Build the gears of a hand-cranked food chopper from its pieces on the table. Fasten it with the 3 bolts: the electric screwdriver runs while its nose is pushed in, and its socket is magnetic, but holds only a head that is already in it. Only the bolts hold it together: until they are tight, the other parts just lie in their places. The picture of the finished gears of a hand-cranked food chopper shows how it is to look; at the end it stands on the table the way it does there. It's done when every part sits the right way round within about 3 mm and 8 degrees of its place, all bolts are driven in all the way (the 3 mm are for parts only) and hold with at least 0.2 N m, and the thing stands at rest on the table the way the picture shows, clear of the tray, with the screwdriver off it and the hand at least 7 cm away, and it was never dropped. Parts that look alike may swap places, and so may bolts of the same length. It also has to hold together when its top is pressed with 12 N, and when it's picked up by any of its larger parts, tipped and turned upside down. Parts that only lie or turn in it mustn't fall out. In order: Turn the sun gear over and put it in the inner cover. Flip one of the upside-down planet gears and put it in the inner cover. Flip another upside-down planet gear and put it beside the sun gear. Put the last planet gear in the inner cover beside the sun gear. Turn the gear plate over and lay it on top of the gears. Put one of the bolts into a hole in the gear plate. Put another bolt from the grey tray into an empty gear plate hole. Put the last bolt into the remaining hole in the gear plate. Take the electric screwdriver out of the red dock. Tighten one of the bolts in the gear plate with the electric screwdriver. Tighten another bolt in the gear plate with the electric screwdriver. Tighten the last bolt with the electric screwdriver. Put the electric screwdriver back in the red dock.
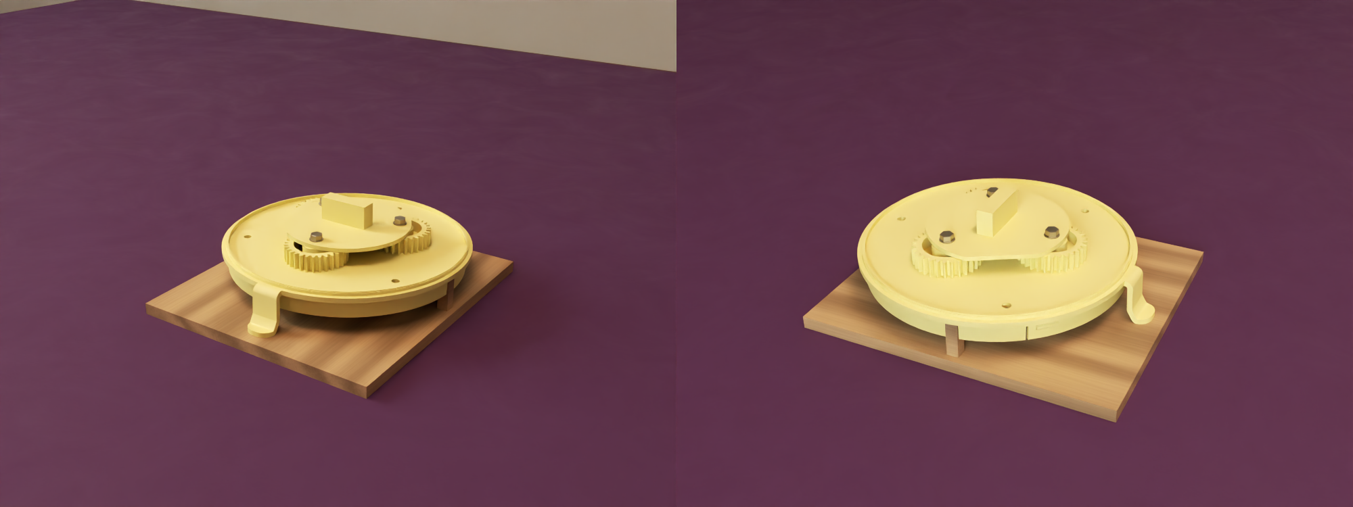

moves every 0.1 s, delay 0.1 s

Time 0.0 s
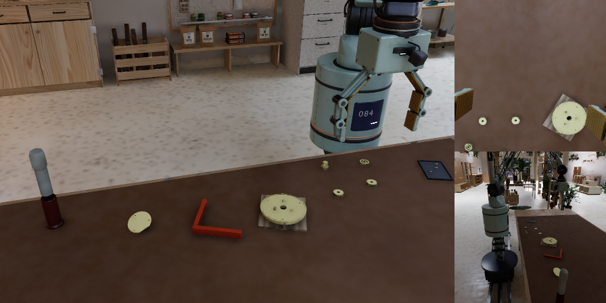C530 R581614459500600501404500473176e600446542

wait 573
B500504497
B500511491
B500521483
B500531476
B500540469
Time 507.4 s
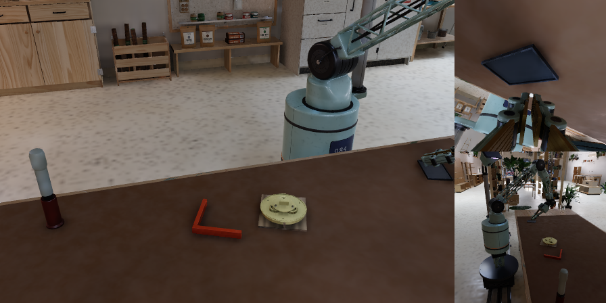C530 R656674529453559566427516433006e666517517

R464497487499514487500
R465497488497513488500
R465497488496513489500
R465497488495513489500
R464497487494513489500
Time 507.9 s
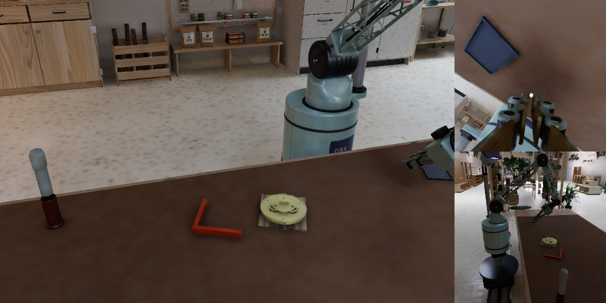C530 R636673521490569572418535455006e625505509

R464497489493513490500
R464497489492513491500
R463497490490513491500
R463497490489512492500
R461497490488512493500
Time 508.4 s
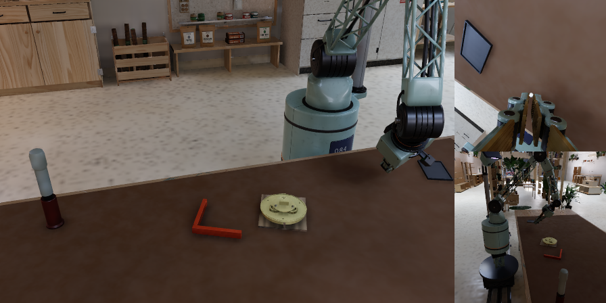C530 R616671515521577560417546470006e594496515

R459497488487512494500
R457496488486512496500
R455496486484512497500
R452496485483511499500
R451495484483509501500
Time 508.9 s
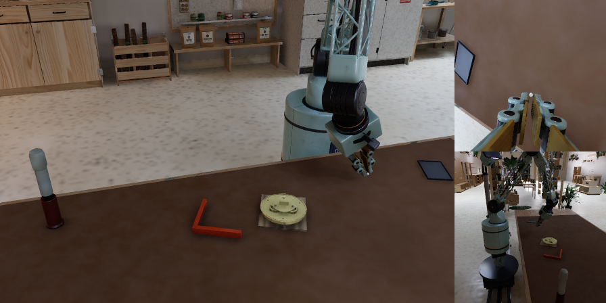C530 R593669508541585532416549478006e567487530

R453495484483508504500
R454496485483507506500
R454497485484505508500
R454497484485504510500
R454497484486503511500
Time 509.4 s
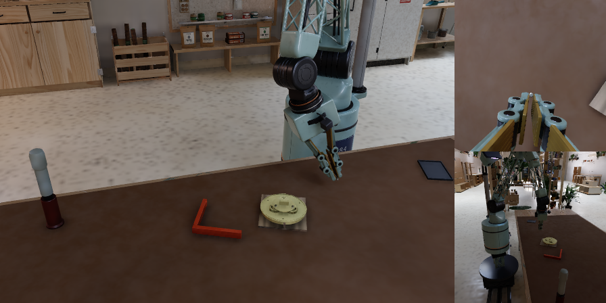C530 R567666500538592500410537476006e555479546

R454497484488502512500
R454496483489501513500
R457495482490500514500
R461497483491500514500
R466501484493500513500
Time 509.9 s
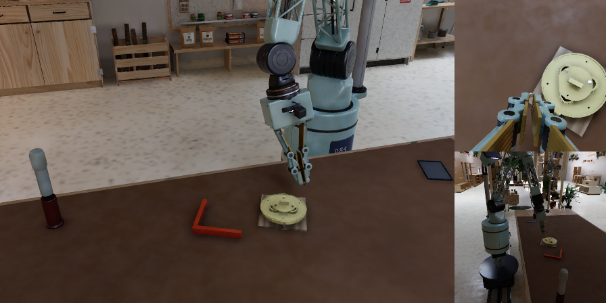C530 R545664492522596481405517473006e552476553

R475505488495500510500
R486510492497499507500
R495512496
R500511498
R501508500
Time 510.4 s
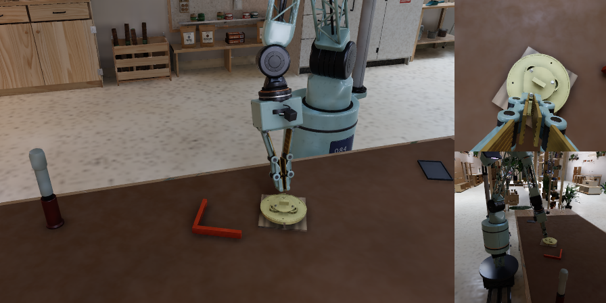C530 R533668488510596474404502471006e549479551

R501504500
hold
R501500500
hold
hold
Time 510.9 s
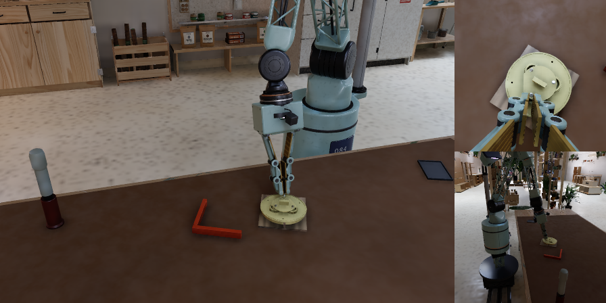C530 R533670488509596474404501471006e549479550

hold
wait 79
R500500499500500501500
R499500499
hold
R499500500501500500500
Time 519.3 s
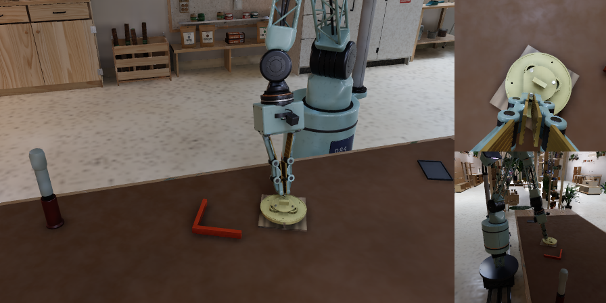C530 R533670487508596474404500471006e549479550

hold
hold
hold
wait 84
R499500500500500499500
hold
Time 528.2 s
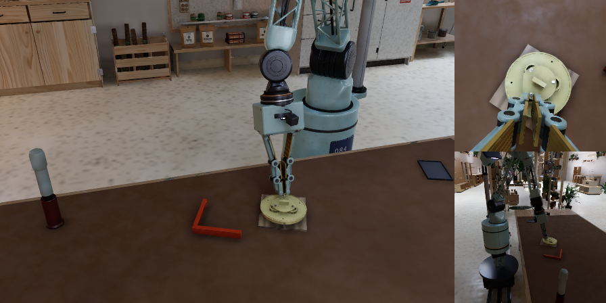C530 R533670487508596475404501471006e549479549

hold
R501500500500500499500
R500500500
hold
hold
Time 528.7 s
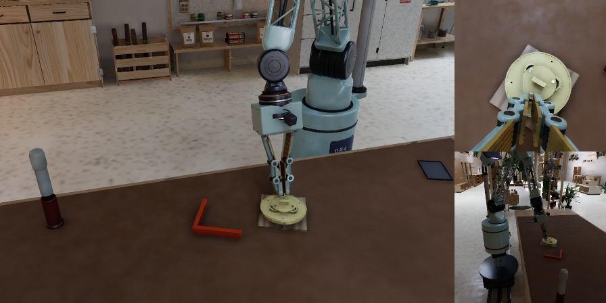C530 R533670487510596475404502471006e549479549

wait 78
R500501500
R500502500
R500503500
R500503500
R500502500
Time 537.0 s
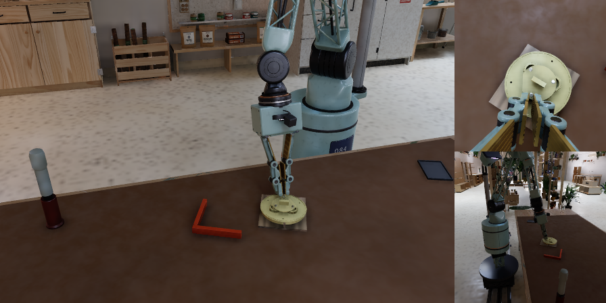C530 R533671487510596475404502471006e548480549

R500502500
hold
R500502500
hold
R500502500
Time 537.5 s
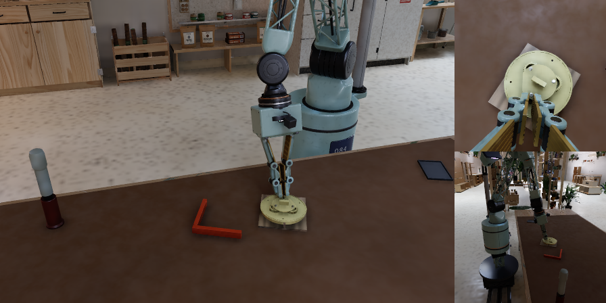C530 R533672487510596475404502471006e548481548

hold
R500502499
hold
R500501500
hold
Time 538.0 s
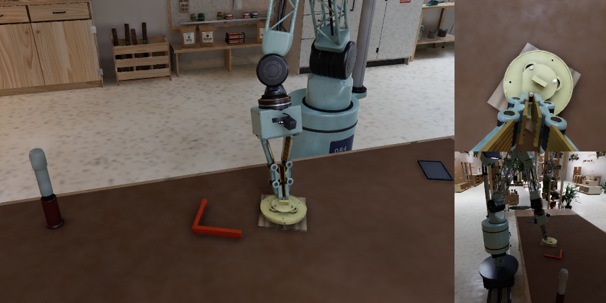C530 R533672487510596475404502471006e547481547

hold
hold
hold
hold
hold
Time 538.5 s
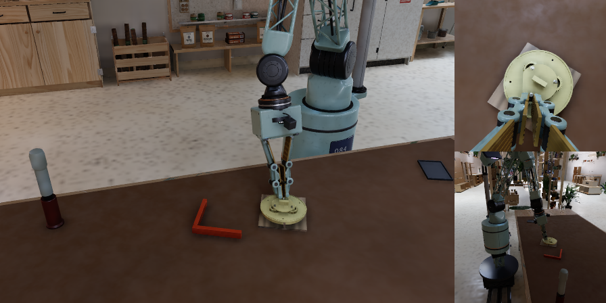C530 R533672487510596475404502471006e547481547

hold
hold
hold
hold
hold
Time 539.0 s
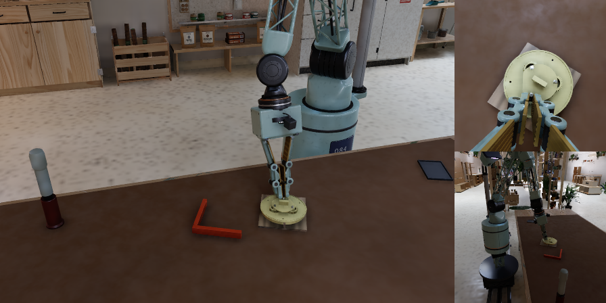C530 R533672487510596475404502471006e547481547

hold
R500500500500500500506
hold
hold
hold
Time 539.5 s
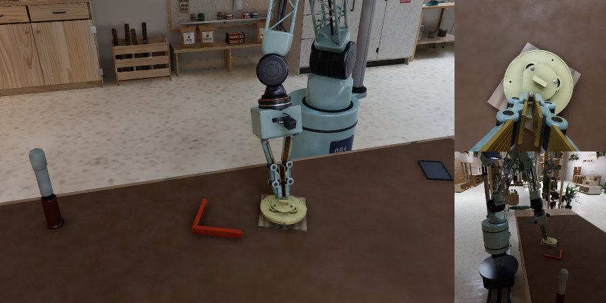C530 R533672487510596475404502471013e547481547

hold
hold
hold
hold
hold
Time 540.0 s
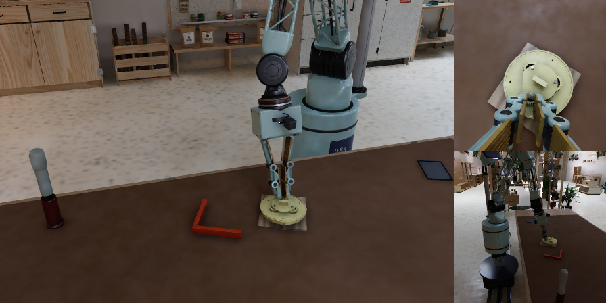C530 R533672487510596475404502471012e547481547

hold
hold
hold
hold
hold
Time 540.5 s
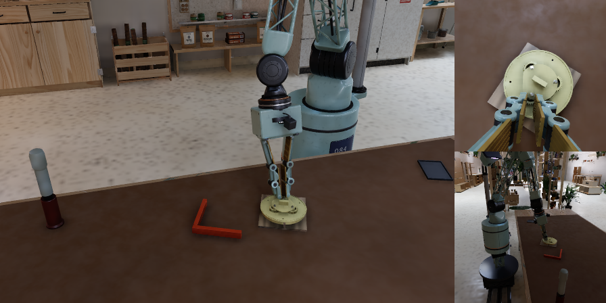C530 R533672487510596475404502471012e547481547

hold
hold
hold
hold
hold
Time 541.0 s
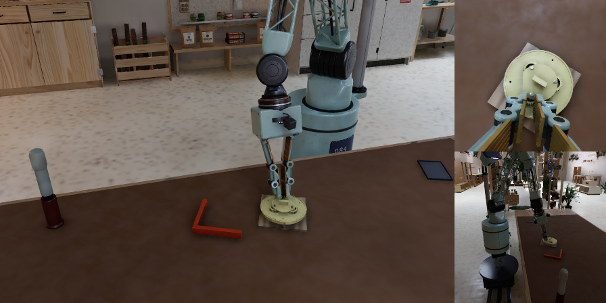C530 R533672487510596475404502471012e547481547

hold
hold
hold
hold
hold
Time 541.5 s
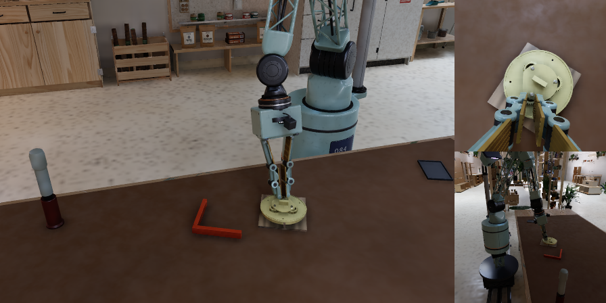C530 R533672487510596475404502471012e547481547

hold
hold
hold
hold
hold
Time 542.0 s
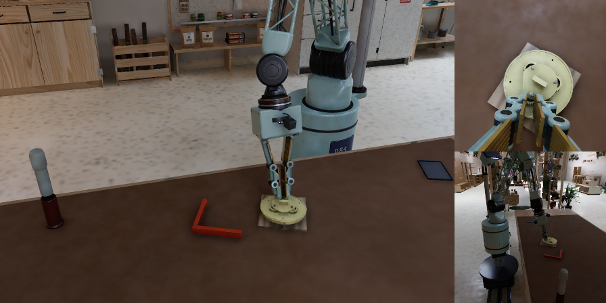C530 R533672487510596475404502471012e547481547

hold
hold
hold
hold
hold
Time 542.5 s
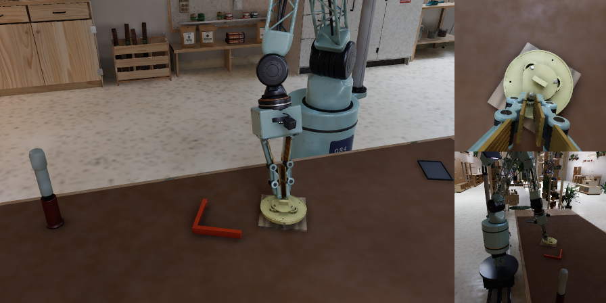C530 R533672487510596475404502471012e547481547

hold
hold
hold
hold
hold
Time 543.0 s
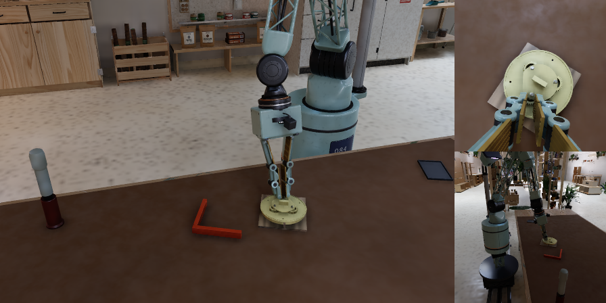C530 R533672487510596475404502471012e547481547

hold
hold
hold
hold
hold
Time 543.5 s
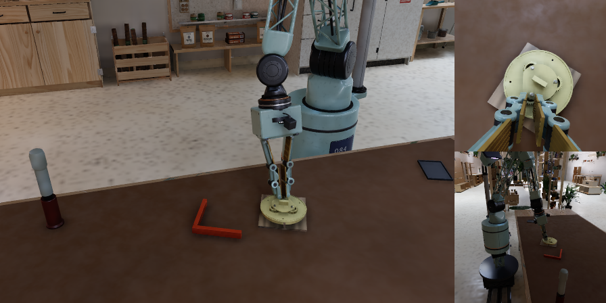C530 R533672487510596475404502471012e547481547

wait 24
R500499500
R501496500
R501490500
R500480500
R499475500
R499481500
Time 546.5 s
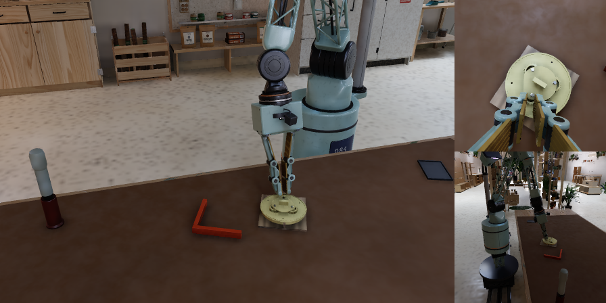C530 R533666487510596475404502471012e551477553

R500491499
hold
R500499500
hold
hold
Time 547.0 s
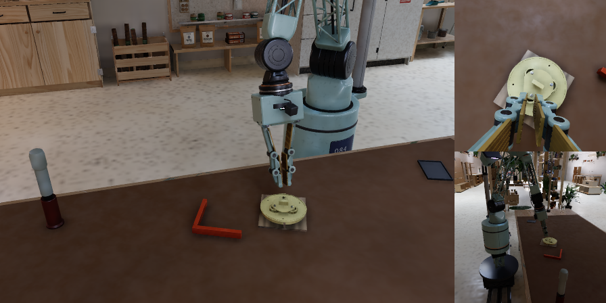C530 R533662487510596475404502471012e552475555

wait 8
R500500499 B499496495
B496485484
B492470469
B488457456
B487449448
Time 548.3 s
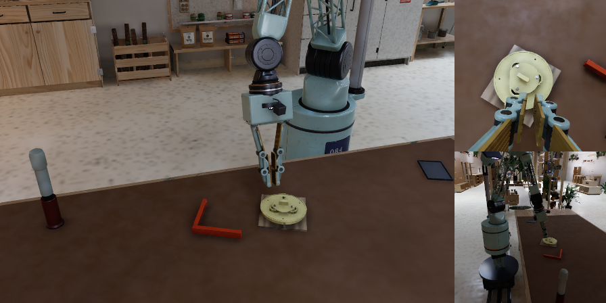C530 R516662488507596474403501478012e536475556

B489446445
B492449448
B495457456
B498469469
B499484484
